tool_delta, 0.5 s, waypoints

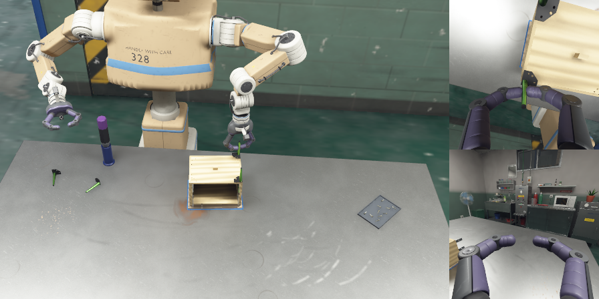R -522 1104 1338, 38 0 -93, -93 1 -38, 26, tips 0 -21 130, 0 21 131. L 90 1240 1398, 0 100 1, -96 1 -29, 3, tips 0 10 129, 0 -9 128. Base. Camera 1416, 2 66 75, 100 -3 0

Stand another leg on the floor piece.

R500500500500500500499i500499500 L500500508504501500497t500491495i500517486 B500499500
